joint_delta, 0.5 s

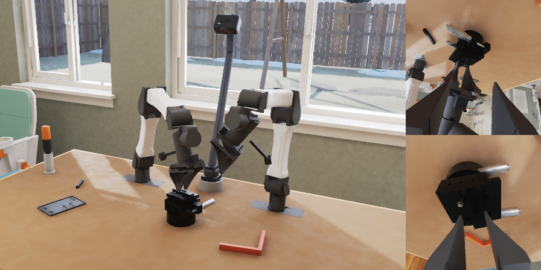R joints 54 20 80 63 86 -21, 297 15 120, 11 27 -96, -97 26 -4, 34. L joints 13 -8 90 82 55 -65, 302 177 225, 8 -61 -79, 99 13 0, 64. Camera 1555 667 728, -87 -40 -28, -42 91 2

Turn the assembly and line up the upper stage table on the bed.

R496502444547501500500
